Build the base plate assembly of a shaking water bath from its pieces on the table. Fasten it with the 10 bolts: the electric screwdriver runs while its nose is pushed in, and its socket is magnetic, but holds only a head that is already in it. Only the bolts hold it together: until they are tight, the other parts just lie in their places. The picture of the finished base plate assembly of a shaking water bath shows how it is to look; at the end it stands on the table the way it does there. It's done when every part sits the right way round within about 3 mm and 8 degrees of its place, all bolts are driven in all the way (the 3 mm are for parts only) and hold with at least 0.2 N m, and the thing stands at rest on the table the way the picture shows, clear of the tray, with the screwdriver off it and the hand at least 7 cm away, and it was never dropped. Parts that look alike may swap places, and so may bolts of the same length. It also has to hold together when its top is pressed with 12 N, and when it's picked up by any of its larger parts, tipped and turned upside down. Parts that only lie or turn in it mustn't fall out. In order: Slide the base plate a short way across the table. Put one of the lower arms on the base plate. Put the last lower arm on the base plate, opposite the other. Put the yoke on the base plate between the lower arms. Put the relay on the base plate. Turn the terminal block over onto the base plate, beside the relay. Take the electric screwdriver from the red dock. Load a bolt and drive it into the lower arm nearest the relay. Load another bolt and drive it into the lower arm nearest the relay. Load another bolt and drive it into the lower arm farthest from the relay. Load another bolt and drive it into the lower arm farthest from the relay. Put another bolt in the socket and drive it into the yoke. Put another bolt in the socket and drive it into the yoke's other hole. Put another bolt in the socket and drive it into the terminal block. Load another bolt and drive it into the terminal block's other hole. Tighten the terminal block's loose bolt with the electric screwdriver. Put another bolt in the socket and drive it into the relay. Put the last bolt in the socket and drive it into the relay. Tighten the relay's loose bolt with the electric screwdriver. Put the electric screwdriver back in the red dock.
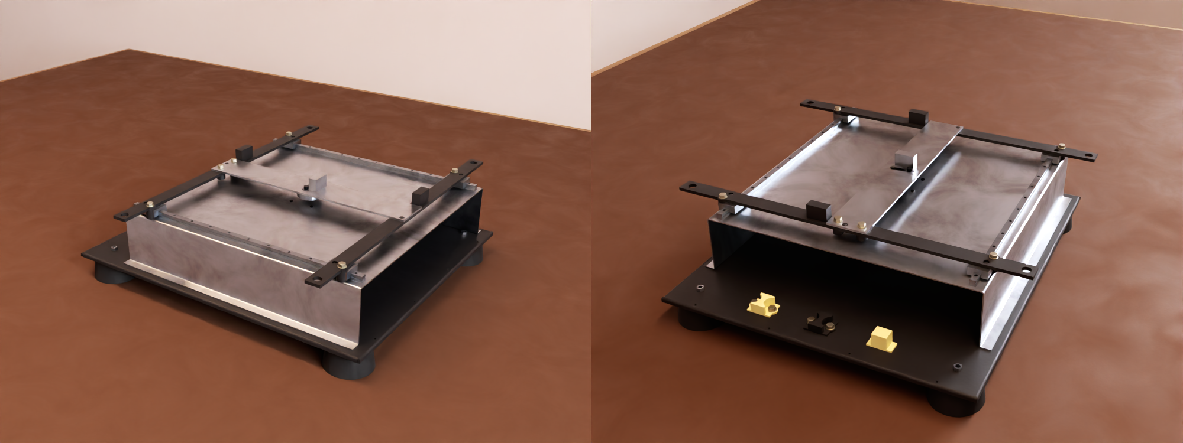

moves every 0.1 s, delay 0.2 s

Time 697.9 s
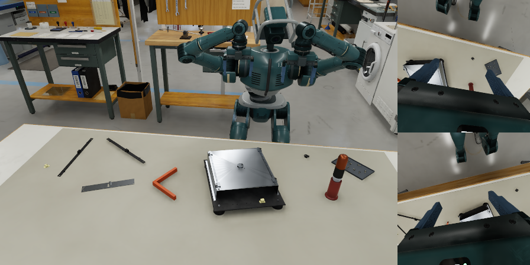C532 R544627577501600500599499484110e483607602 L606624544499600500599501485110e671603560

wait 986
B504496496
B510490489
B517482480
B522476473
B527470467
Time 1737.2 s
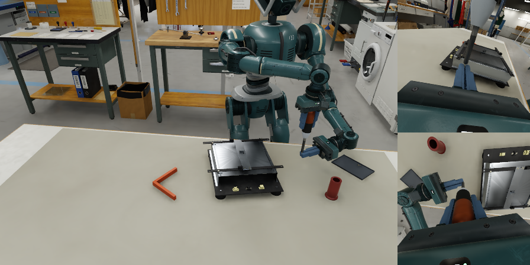C532 R602645485498600506403499476034e537591519 L602678484404515476476499597002e654658571

hold
L500496499
R500500501500508500500
R500500501500523500500
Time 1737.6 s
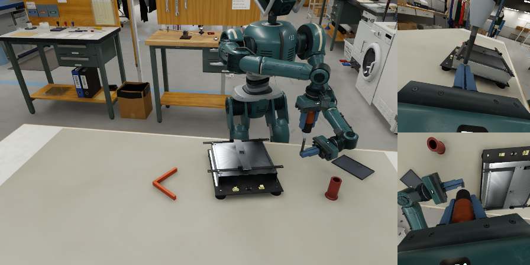C532 R602645485497600506403499476034e537591519 L602677484404515476476499597002e654657571

R501501501501535500500
R501501501501539500500 L500498500499500502500
R502501500501539500500 L500498499499500503500
R502501500501539500500 L500498499499499504500
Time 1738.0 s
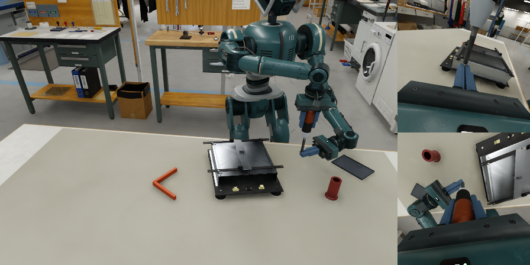C532 R603645485500600506402499517034e536590519 L602677484404514476476500597001e654657571

R501501500501539501500
R501501501501538501500e498495501 L500499500500500503500
R501501501501520500500 L500499500
R500501501501490500500 L500499500500500502500
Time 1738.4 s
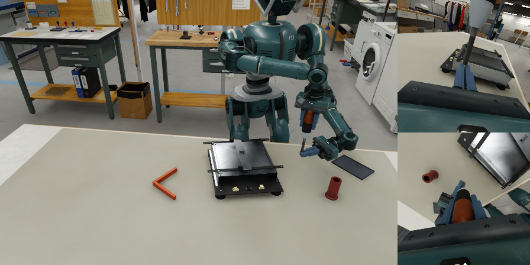C532 R603645484503600505421499561034e535590519 L601677484404511475475500597001e653657571

R499500501501467500500
R499500502501459500500
R498501502500458500500
R498501502500457500500
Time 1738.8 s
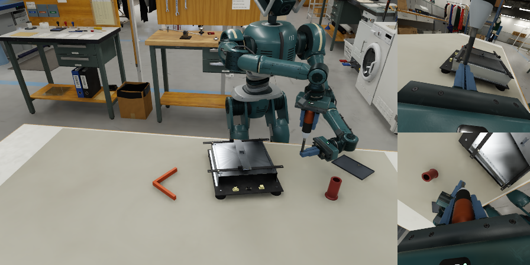C532 R603645484501600506408499540034e536590519 L602677484403509476476499597002e653657570

R498500501501457500500
R498500501501457500500
R499501501501469500500
R499501501501492500500
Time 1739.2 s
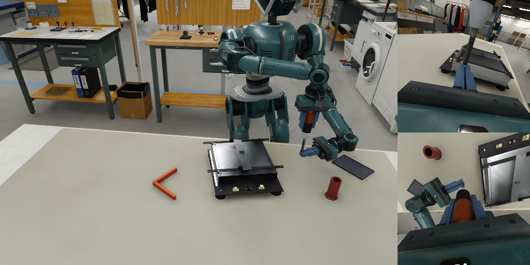C532 R602645485498600506402499480034e537591519 L601677484403509476476499597001e653657570

R500500501501506500500
R500500501501507500500
hold
hold
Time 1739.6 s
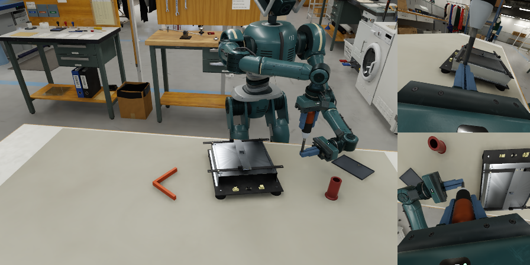C532 R602645485498600505403499475034e537591519 L601677484403509476476499597002e653657570

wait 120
L500501500500500500514
L499501500500500500507
hold
R500498499
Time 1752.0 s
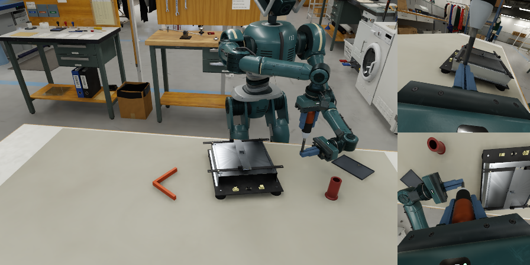C532 R602646485497600506403499476034e537591519 L602677484403509476476499597009e653657570

R500497500
R499495499 L501501500
R496492498 L503502501
R487491495 L509503502500499498500
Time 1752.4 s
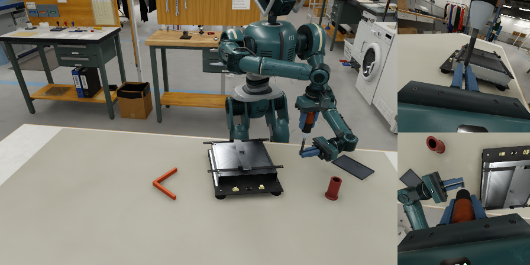C532 R602645485497600506403499476034e537591519 L601677484403509476476499597008e653657570

R476492491 L516503504500499496500
R465494486 L525505506501499490500e521506510
R456497481 L532508508502499482500
R451500479 L540512510502499473500
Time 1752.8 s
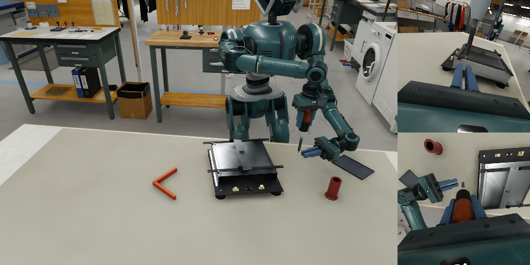C532 R595643483498600506403499476034e530590519 L606678485404512475475500597008e657659573

R449502480 L545514511503499466500
R448505481 L547514510504499461500
R448507482 L547513509505500459500
R447509482 L548512509505500458500
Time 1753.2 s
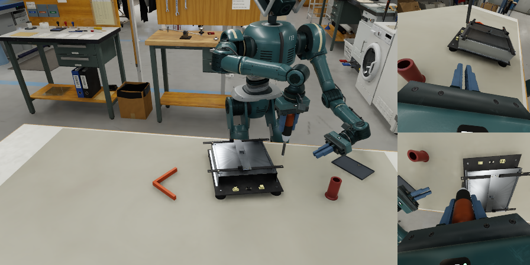C532 R575643474498600506403499476034e517591521 L623683489418551474474507596008e672658577

R446509482 L549511509506501459500
R448512482e480503507 L549510509507501459500
R453516481 L549509509508502459500
R460523482 L550509509509502459500
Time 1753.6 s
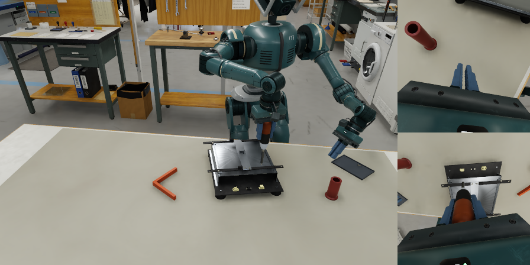C532 R553647467498600507403499476034e507593524 L643688492461590480481513597008e681650574

R468530485 L551509510510502460500e501480486
R478532490 L549511511510502462500
R487529494499500501500 L548513511509502465500
R495521498 L539515509508501472500
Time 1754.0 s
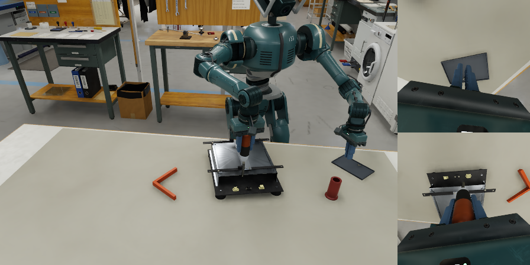C532 R538656461498600507403500476034e505597524 L661692496510599491490510599008e682644570

R500512500 L529516506506501481500
R502504500 L516514504504501489500
L507511503
R501499500 L502506501500500498500
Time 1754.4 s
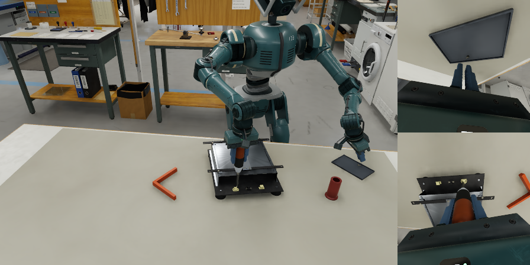C532 R535666459497600506403498476034e505601524 L679698499550586501494502600008e679643567

hold
L499501500500500500500
hold
hold
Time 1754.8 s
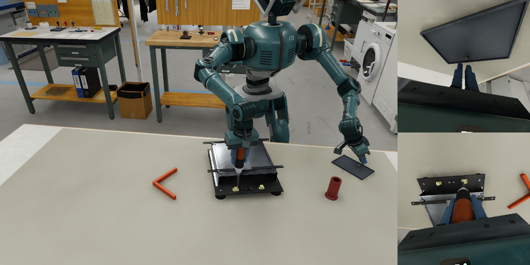C532 R535666459497600506403498476034e505601524 L680701500553585502494501600008e679643567

hold
hold
hold
hold
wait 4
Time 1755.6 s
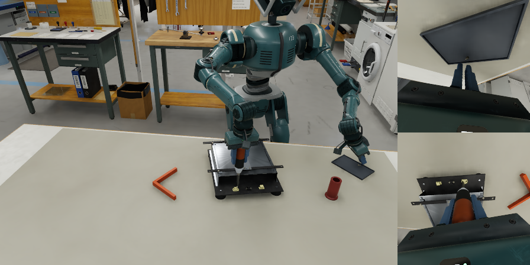C532 R535666459497600506403498476034e505601524 L679701500553585502495501600008e679643567

hold
hold
hold
hold
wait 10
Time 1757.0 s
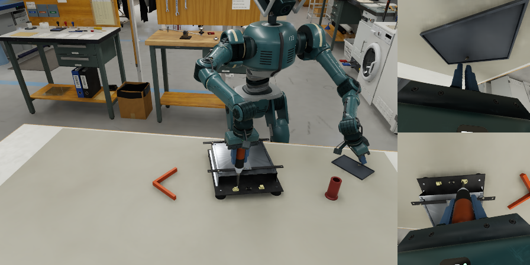C532 R535666459497600506403498476034e505601524 L679701500553585502495501600008e679643567

hold
hold
hold
hold
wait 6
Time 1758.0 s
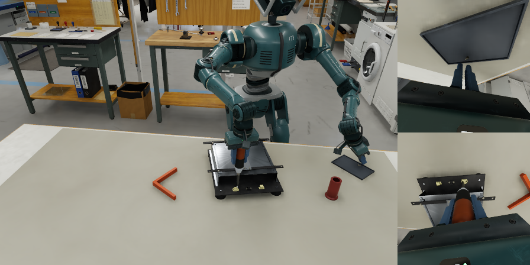C532 R535666459497600506403498476034e505601524 L679701500553585502495501600008e679643567

hold
hold
hold
hold
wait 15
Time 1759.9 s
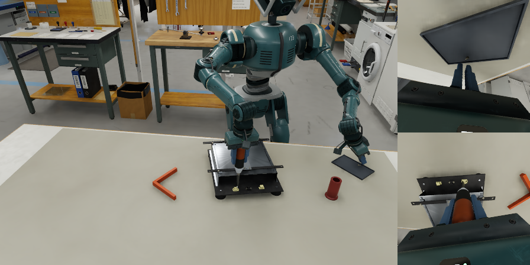C532 R535666459497600506403498476034e505601524 L679701500553585502495501600008e679643567

hold
hold
hold
hold
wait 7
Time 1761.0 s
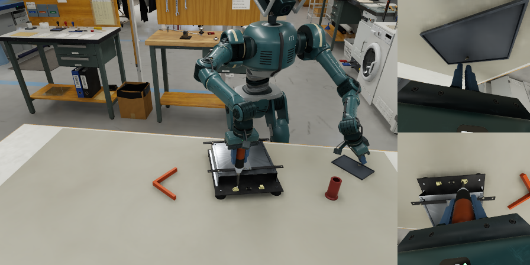C532 R535666459497600506403498476034e505601524 L679701500553585502495501600008e679643567

hold
hold
hold
hold
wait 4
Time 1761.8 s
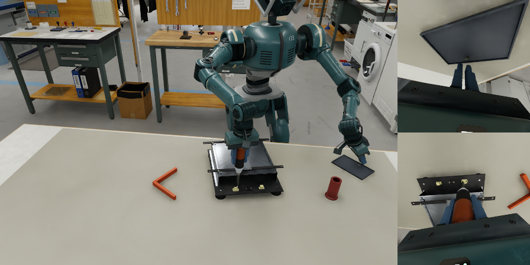C532 R535666459497600506403498476034e505601524 L679701500553585502495501600008e679643567

R500500500 L500501500
R501501501 L500503500
R502503501 L500505501
R502504500 L501507501
R501504500 L501508501
R501502500 L500508500
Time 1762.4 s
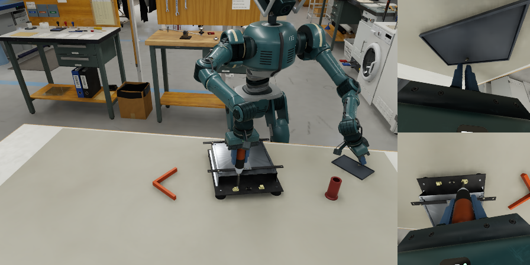C532 R536668459497600506403498476034e506602524 L679702500553585502495501600008e678644567

R500501501 L500506500
L500503500
R499501500 L500502500
R500501500
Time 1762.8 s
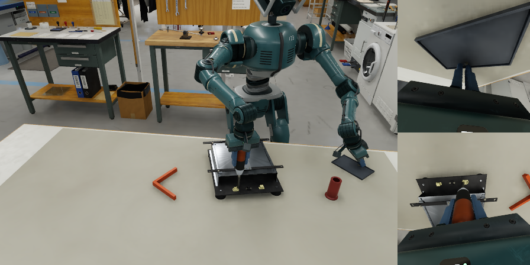C532 R536669460497600506403498476034e506603524 L680705500553585502495501600008e677645567

L500501500500500500492
hold
hold
hold
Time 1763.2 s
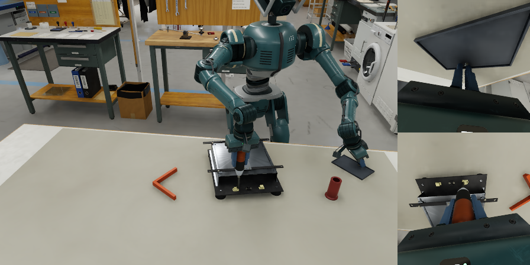C532 R536670460497600506403498476034e506603524 L680705500553585502495501600003e677645567

hold
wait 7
R500499499
R501500499
hold
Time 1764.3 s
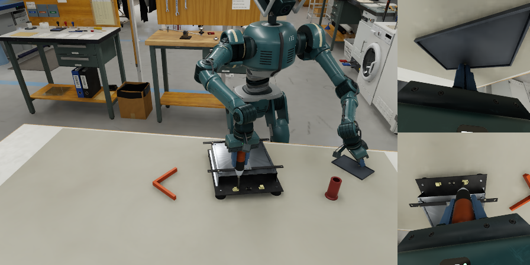C532 R536670460497600506403498476034e506603524 L680705500553585502495501600002e677645567

R501500500
R500500500
hold
R500499501
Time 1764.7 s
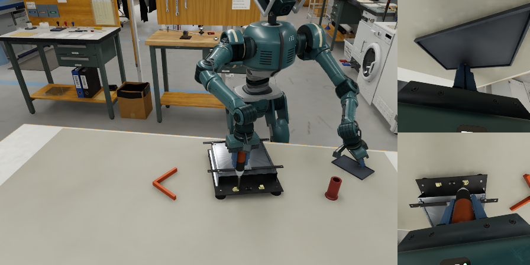C532 R536670459497600506403498476034e506603523 L680705500553585502495501600002e677645567

R500499501
hold
R500500500
hold
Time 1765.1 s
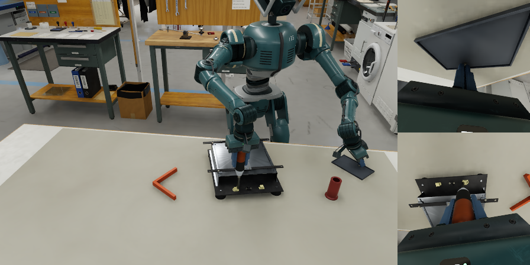C532 R536670460497600506403498476034e506603524 L680705500553585502495501600002e677645567

R500500499
hold
hold
hold
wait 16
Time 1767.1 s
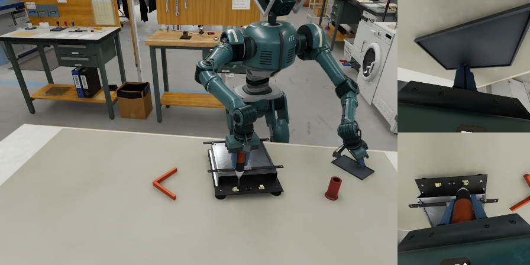C532 R536671459497600506403498476034e506603523 L680705500553585502495501600002e677645567

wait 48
R500500500 L500500501
L500498501
R500502500 L499495499500502500500
R500503500500500499500 L497493497500506500500
R500505500 L495495496500511500500
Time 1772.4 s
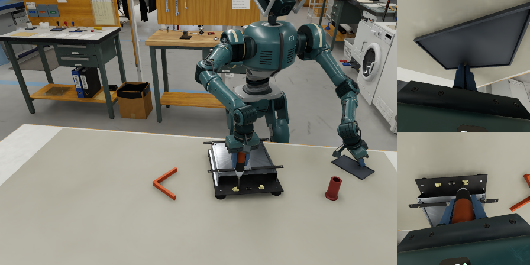C532 R536671459497600506403498476034e506603523 L680704500553585501496501600002e678644567

R501506500 L495498495500513500500e508497503
L495502495500512500500
R501505500 L497504496500508500500
L499505499
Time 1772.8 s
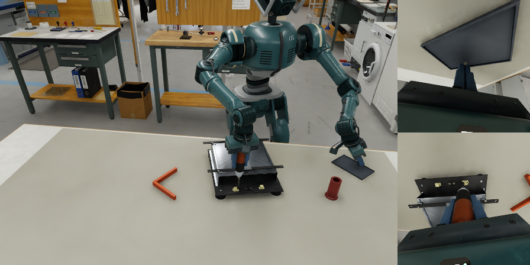C532 R536671459497600506403499476034e506604523 L677703498552585493512501599002e680644568

R500505500 L500505500
L500504500
R500505500
L500500499500500500514
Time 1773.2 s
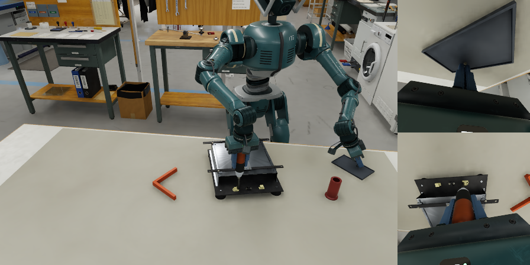C532 R536671459497600506403499476034e506604523 L677705498552585491515501599002e680644569

L500500500500500500508
R501504500
hold
L500499499
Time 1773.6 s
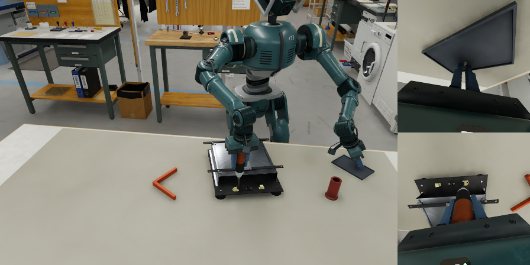C532 R536672459497600506403499476034e506604523 L677705498552585491515501599010e680644569

L500497499
L499495499500500502500
R500502500 L500494499501500505500
R500500501 L500495500502500512500
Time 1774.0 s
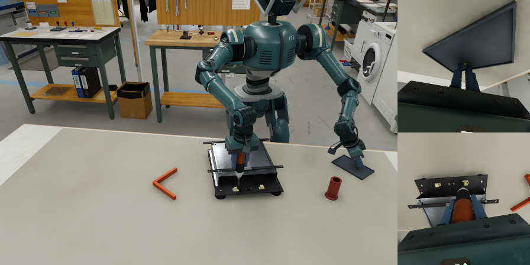C532 R536672459497600506403499476034e506604523 L677704498551585491515502599010e681644569

R500499501 L500498500503500520500
R500499501 L499499501504500525500
L499499500504500528500
R500500500500500500500 L499498500504500525500
